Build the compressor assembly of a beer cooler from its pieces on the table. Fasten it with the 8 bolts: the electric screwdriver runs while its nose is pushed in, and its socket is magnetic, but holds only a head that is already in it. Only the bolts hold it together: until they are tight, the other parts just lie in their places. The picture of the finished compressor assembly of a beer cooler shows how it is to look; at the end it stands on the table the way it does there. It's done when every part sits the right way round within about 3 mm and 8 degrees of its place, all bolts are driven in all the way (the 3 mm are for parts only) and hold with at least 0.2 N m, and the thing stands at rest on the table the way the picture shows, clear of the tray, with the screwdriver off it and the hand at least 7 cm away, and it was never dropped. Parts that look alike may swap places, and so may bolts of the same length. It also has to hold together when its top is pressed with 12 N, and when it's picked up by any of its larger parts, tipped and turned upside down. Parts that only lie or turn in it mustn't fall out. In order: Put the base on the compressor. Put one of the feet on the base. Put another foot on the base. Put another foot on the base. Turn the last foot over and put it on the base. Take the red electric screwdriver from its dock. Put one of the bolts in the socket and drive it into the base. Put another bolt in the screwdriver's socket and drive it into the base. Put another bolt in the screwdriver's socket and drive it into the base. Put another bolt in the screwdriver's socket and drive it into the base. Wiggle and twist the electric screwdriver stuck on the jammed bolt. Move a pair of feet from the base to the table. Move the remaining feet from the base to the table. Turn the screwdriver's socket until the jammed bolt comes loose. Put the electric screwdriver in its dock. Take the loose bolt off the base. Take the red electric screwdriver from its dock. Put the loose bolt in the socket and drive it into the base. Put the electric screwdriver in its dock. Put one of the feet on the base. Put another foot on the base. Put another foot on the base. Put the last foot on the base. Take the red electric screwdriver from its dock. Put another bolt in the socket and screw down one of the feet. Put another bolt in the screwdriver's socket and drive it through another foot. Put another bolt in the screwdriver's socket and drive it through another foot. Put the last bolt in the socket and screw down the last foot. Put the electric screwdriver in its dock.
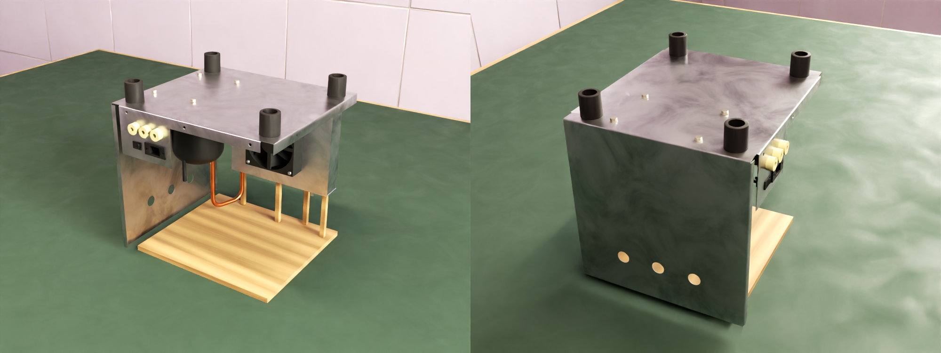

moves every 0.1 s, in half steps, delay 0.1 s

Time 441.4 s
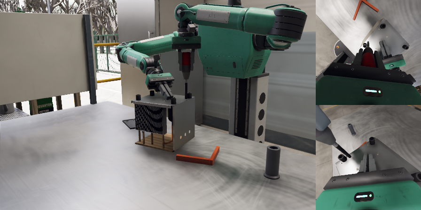C514 R511564527537553424410499456005e456524654 L528537531499600492400499507034e603497481

hold
hold
hold
hold
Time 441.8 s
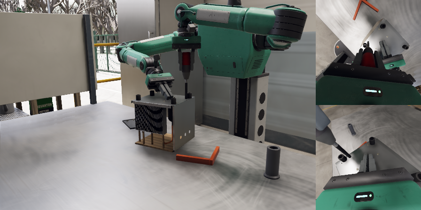C514 R511564527537553424410499456005e456524654 L528537531499600492400499507033e603497482

hold
hold
hold
L500494503
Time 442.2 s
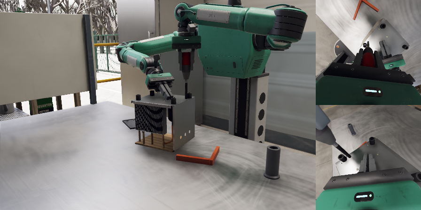C514 R511564527537553424410499456005e456524654 L528537531499600492400500507033e603497482

L500492503
hold
hold
hold
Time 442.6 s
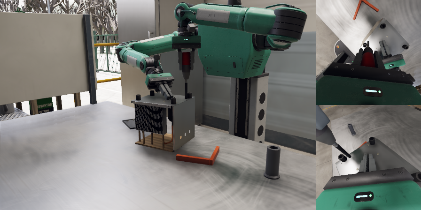C514 R511564527537553424410499456005e456524654 L528537531499600492400500507033e602497482

hold
hold
hold
hold
